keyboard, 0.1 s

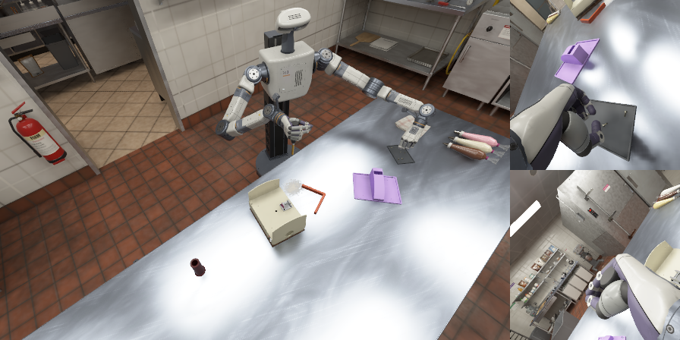R 187 694 832, 95 -2 -31, -32 -4 -95, 0, tips 15 30 122, 20 38 120, 5 36 119, -10 39 74, -22 37 72. L 774 1031 1032, 0 100 0, 71 0 71, 4, tips 17 -33 106, 18 -60 108, 7 -43 74, -10 -40 66, -21 -39 59. Base. Camera 1075, -5 75 66, 100 7 0

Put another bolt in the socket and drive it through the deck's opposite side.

R> thumb -1 -1 0
